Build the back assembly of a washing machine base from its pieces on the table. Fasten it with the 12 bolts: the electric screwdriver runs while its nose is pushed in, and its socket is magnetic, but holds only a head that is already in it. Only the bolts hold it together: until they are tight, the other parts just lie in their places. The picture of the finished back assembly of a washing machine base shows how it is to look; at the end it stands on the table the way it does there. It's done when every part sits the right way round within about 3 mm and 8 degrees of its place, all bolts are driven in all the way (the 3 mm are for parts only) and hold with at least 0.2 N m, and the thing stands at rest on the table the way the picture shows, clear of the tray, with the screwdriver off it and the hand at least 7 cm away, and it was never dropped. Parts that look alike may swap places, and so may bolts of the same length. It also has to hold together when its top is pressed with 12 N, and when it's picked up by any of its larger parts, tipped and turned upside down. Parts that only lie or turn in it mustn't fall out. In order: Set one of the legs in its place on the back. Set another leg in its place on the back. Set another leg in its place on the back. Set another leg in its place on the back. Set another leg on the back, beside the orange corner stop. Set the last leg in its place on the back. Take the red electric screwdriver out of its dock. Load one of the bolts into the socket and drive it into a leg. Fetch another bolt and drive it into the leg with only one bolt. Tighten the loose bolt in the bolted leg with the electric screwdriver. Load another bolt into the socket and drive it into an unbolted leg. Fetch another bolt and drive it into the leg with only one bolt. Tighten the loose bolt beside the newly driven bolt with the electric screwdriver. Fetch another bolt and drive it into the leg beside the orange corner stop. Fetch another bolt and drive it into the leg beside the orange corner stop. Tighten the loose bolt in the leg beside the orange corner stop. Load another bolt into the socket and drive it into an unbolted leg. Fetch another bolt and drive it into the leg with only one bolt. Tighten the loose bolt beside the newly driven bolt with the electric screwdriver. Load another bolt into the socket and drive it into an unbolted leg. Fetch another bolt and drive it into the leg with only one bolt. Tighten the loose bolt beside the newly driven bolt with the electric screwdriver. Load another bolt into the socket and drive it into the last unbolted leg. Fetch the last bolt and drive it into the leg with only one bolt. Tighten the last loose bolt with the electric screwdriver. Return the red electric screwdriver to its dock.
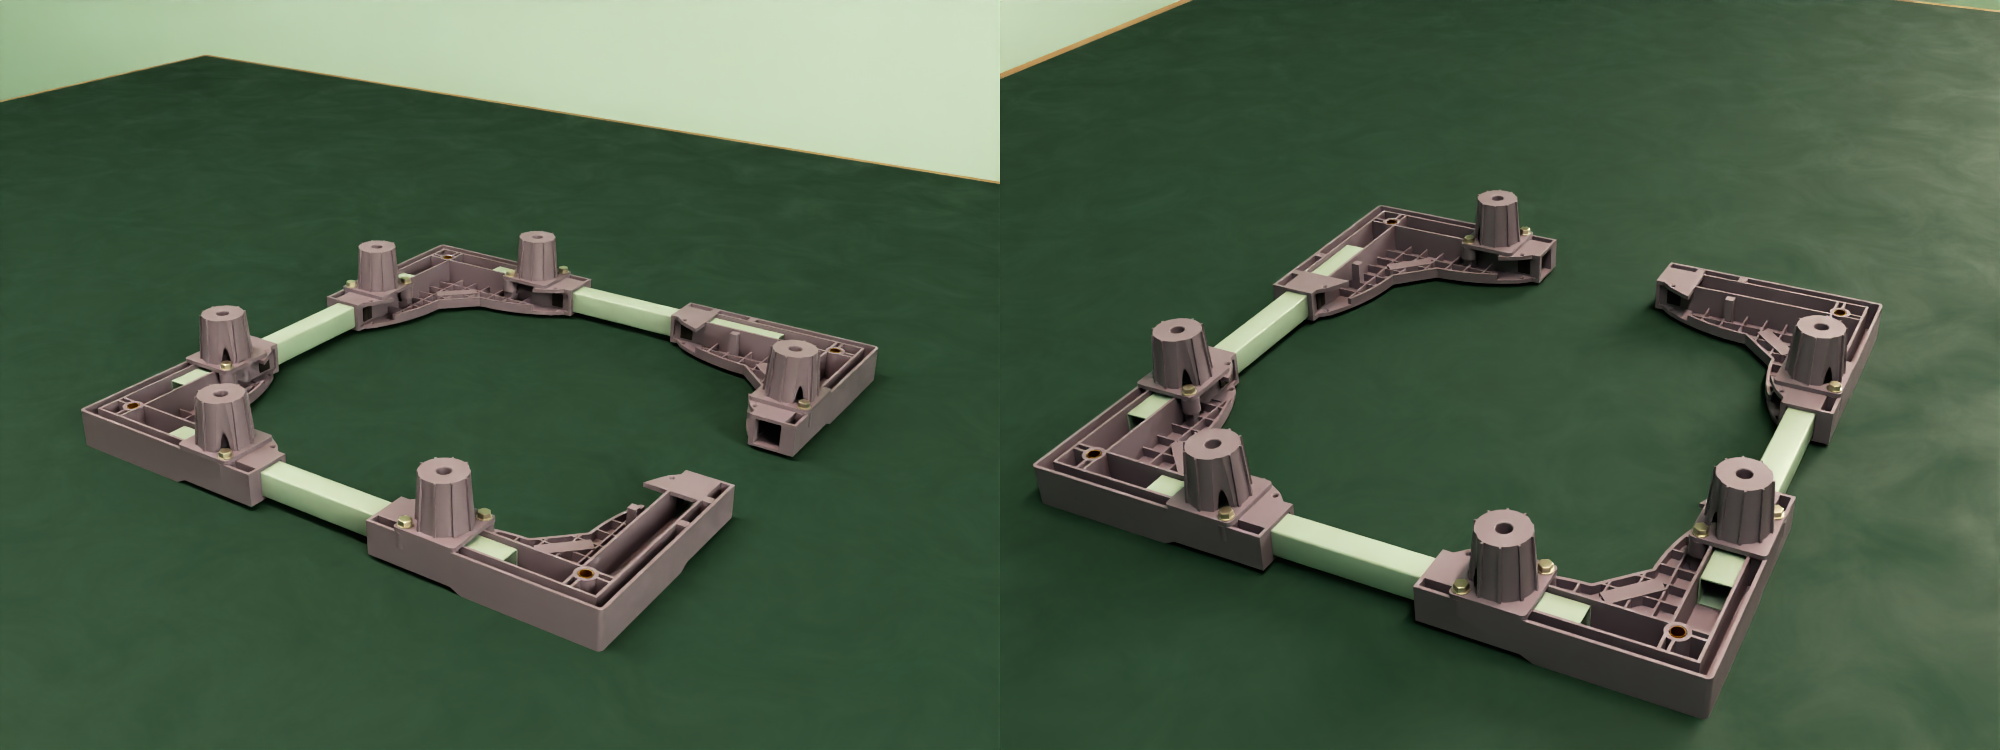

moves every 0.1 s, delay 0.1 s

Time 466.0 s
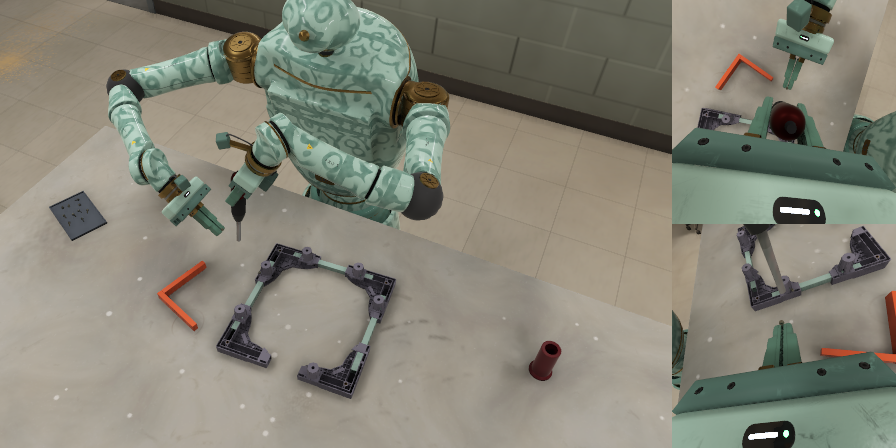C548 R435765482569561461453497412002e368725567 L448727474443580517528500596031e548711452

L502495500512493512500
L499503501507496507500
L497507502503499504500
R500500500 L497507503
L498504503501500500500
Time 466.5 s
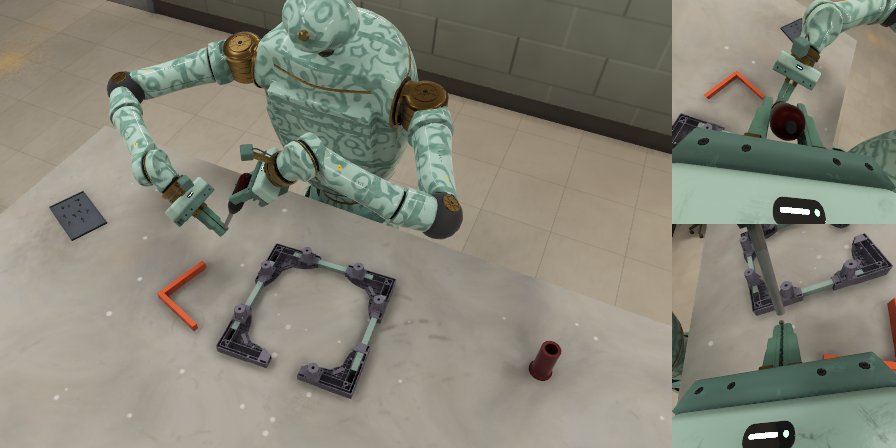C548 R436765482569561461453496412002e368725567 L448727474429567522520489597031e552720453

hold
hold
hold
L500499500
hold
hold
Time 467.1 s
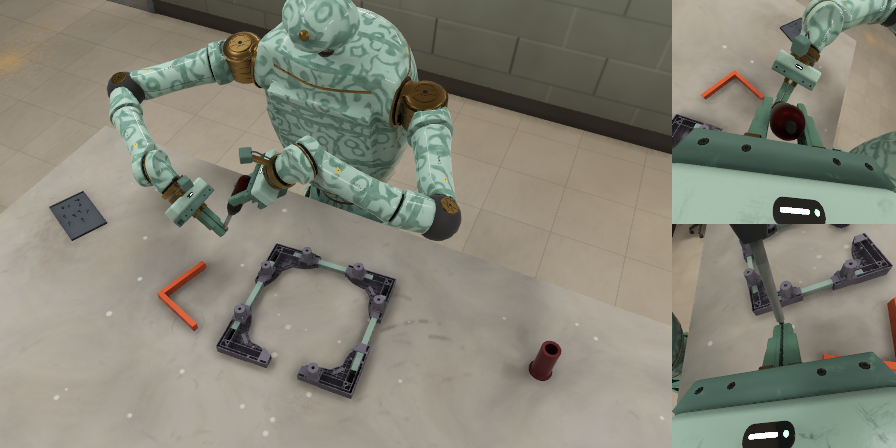C548 R436765482569561461453496412002e368725567 L448728475429567523520488597031e552720453

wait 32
L501499501
L502500501
L502501500
L502501500
L503501500
R500499501
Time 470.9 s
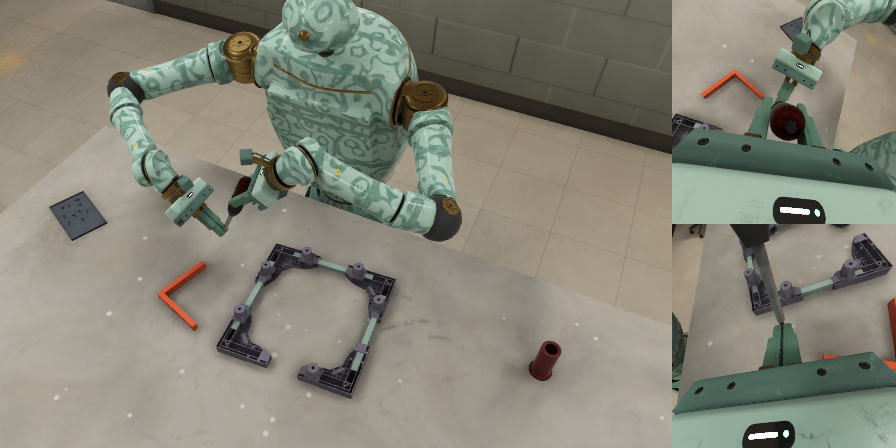C548 R436765481569561461453496412002e368725567 L448729474429567523520488597031e553721453

L502500501
L500501501
L500501501
hold
L501500501
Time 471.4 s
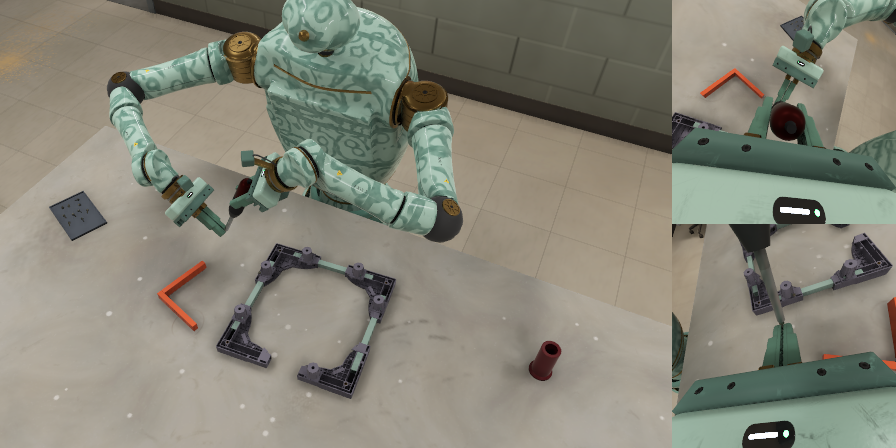C548 R436765482569561461453496412002e368725567 L448730474429567523520488597031e553722453

hold
L501499501
hold
L500498501
hold
L500500500
L501501500
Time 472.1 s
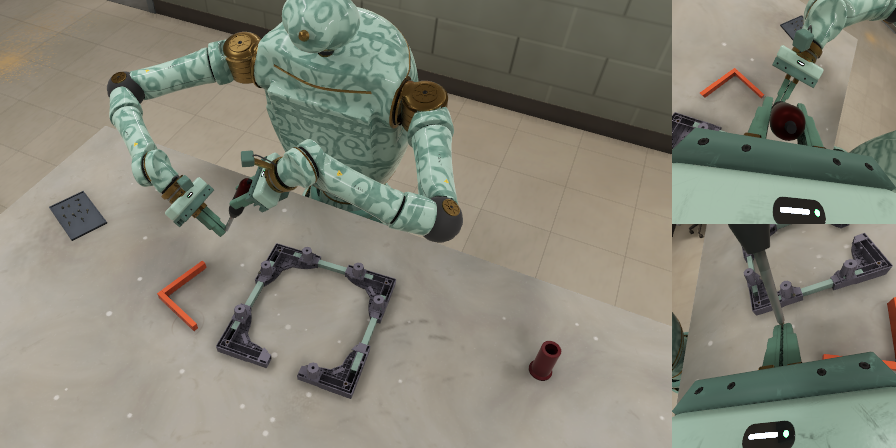C548 R436765482569561461453496412002e368725567 L448730475429567523520488597031e553722453

L501502501
L499502502
L498504502
L498505502
L498504502
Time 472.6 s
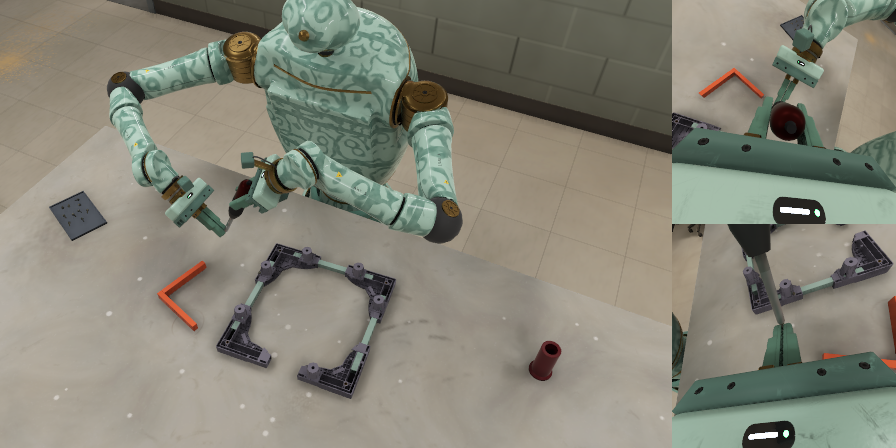C548 R435766482568562461453497412002e368725567 L448731475429566523520488597031e553723453

L499502502
L500499501
L501497501
L501496500
hold
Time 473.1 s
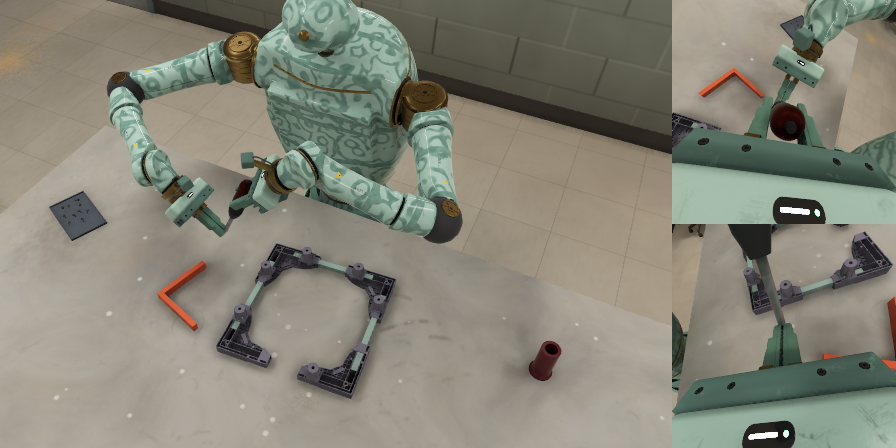C548 R436765482569561461453496412002e368725567 L448731475429567523520488597031e553722453

hold
hold
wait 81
R501499501500500500514
R501499501500500500513
hold
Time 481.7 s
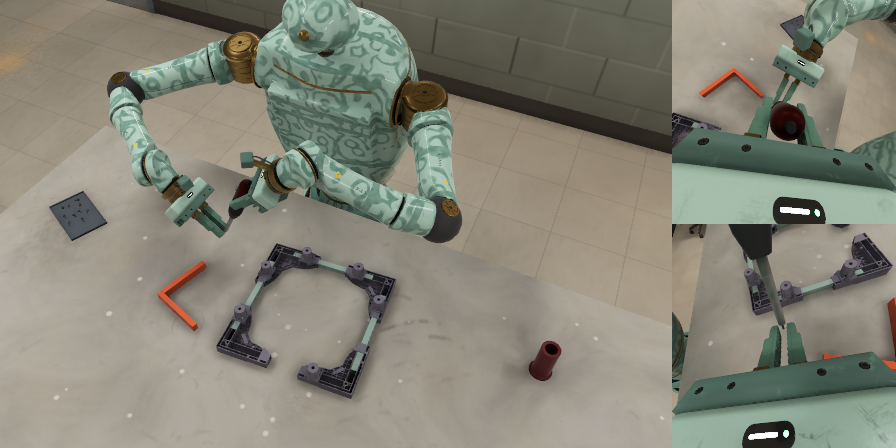C548 R436765482569561461453496412015e368725567 L448731475429567523520488597031e553722453

R500500500
hold
hold
R500498501
R498497502
R492496504 L503497500
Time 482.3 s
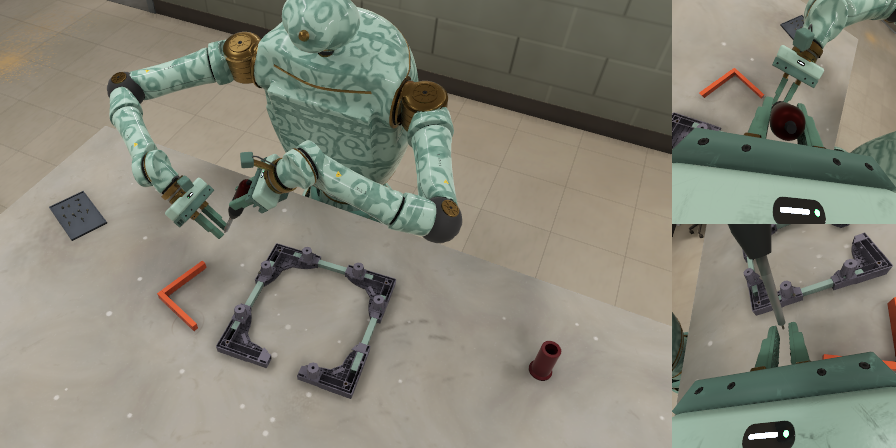C548 R436765482569561461453496412015e368725567 L448731475429567523520488597031e553722453

R485496507501500502500 L505495499499501500500
R475497512502500504500 L509494498497504497500
R464500516504501506500 L513495497494509494500
R454503520506502508500 L519500496491514491500
R449504522508502511500 L525506495488520487500
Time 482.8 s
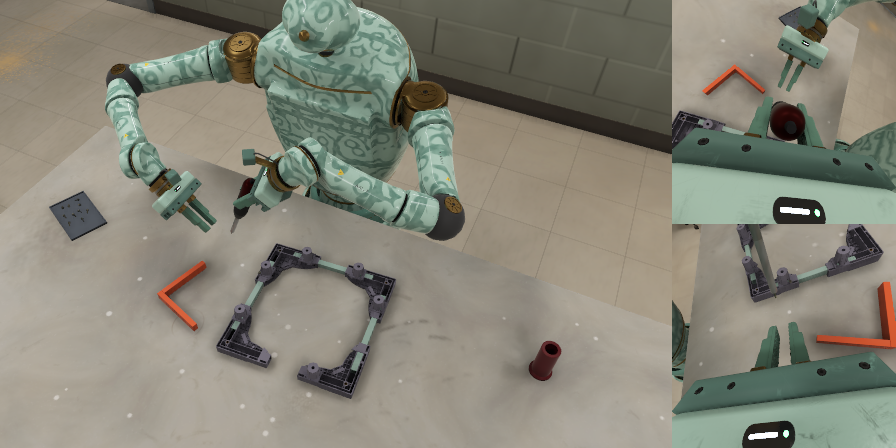C548 R423764487564567463452497412015e366721576 L452729473436572525528492596031e554718452

R447505522508502512500 L527511495487523485500
R446507522508502513500 L525513495488523486500
R444508523509502513500 L520516495490520488500
R444509523509502513500 L513519496493515492500
R444509523508502513497 L506519496496509495500
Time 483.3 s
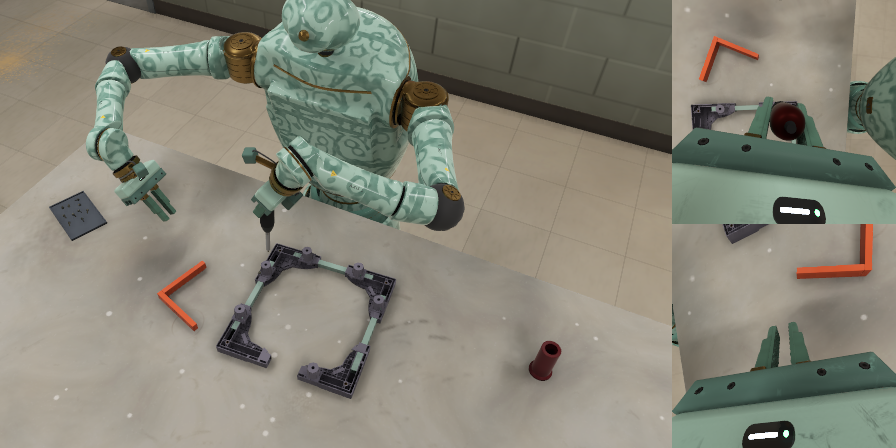C548 R395768498547583471449499414015e365716585 L464736470464589527560500580031e552713452

R444508523508502513500e500491508 L500517498
R443507523508502513500 L498512499
R441506524508503514500 L498507499
R442506523508503514500 L499503499
R443506523508503514500 L500500500
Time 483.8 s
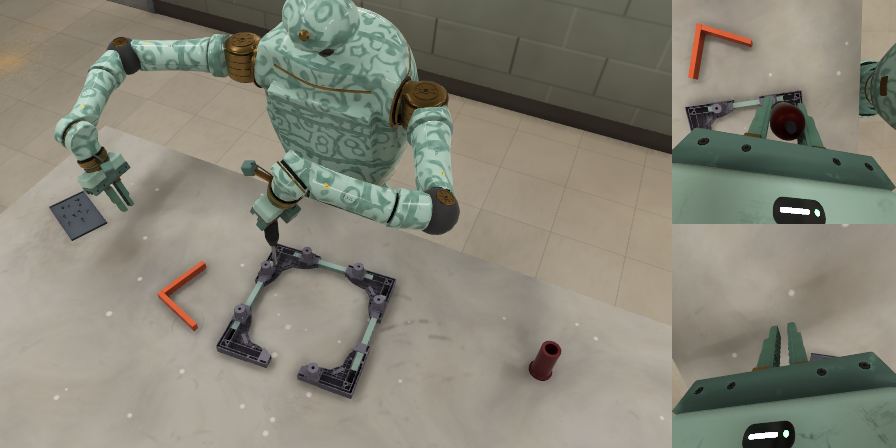C548 R365772510526595481445498416012e365713589 L464743469468591527564500576031e550716452

R445506522508503514503
R446506524507502514500
R453507522506502512495
R461511518505502510500
R471514513504501508500
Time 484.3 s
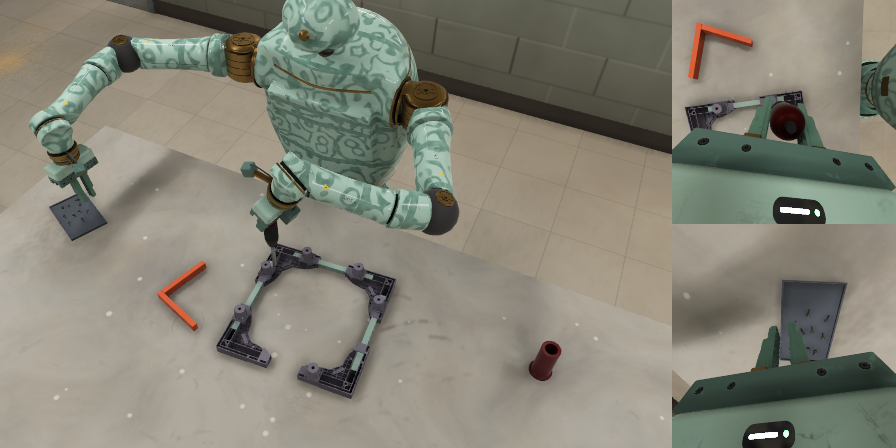C548 R338775521505600492442496418010e365713588 L464744469468591527564500577031e550716452

R482515507503501505500
R491513503
R497510500500500502500
R500506500
hold
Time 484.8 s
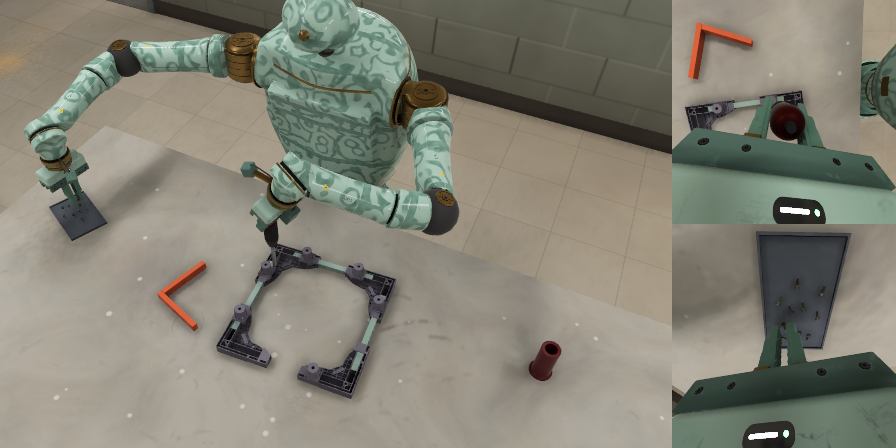C548 R331782524498600495442495419010e365715587 L464744469468591527564500577031e550716452

hold
hold
hold
hold
hold
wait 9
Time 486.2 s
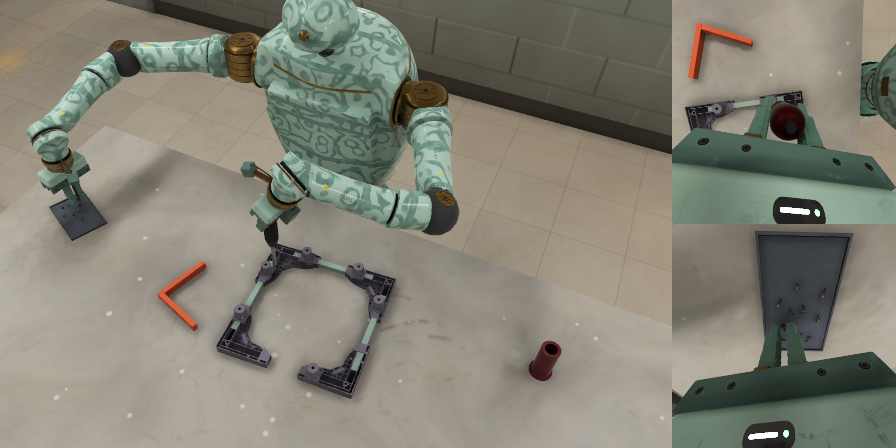C548 R331783524498600495442495419010e365715587 L464744469468591527564500577031e550716452

hold
hold
hold
hold
hold
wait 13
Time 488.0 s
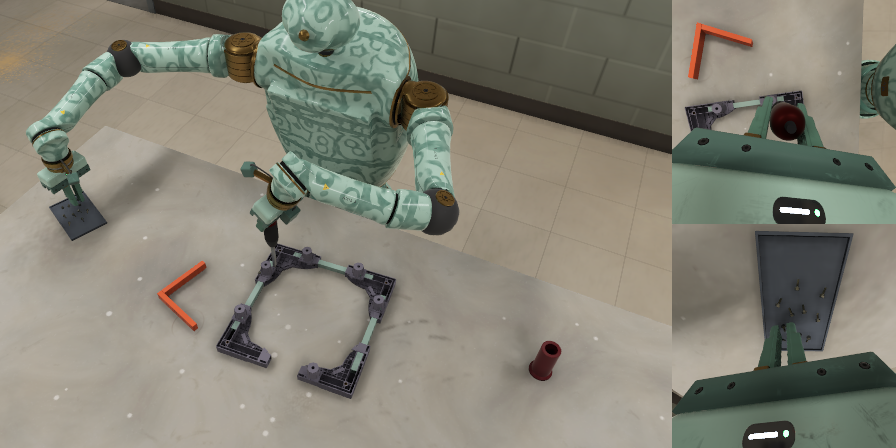C548 R331783524498600495442495419010e365715587 L464744469468591527564500577031e550716452

hold
hold
hold
hold
hold
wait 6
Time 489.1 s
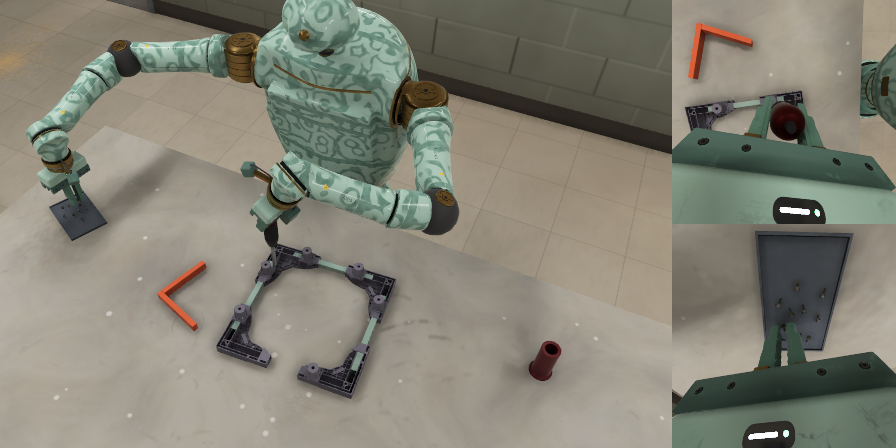C548 R331783524498600495442495419010e365715587 L464744469468591527564500577031e550716452

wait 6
L500499500
L499500500
L498500500
L499501500
L500501500
